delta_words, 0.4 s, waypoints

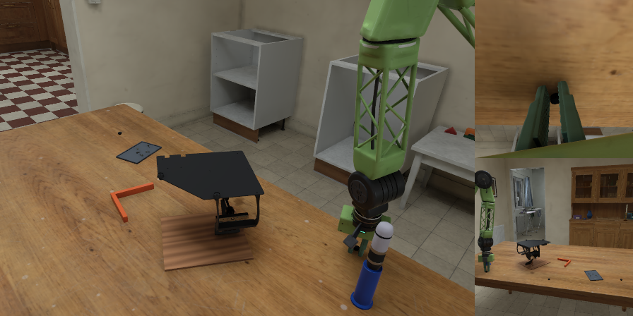R 342 643 684, 8 98 18, -91 0 40, 14. Base. Camera 643, 3 48 88, 100 -5 0

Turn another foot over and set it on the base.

R left 67 up 70 near 4 tipnear 25 cw 5 tipleft 7 close 5 B500500500
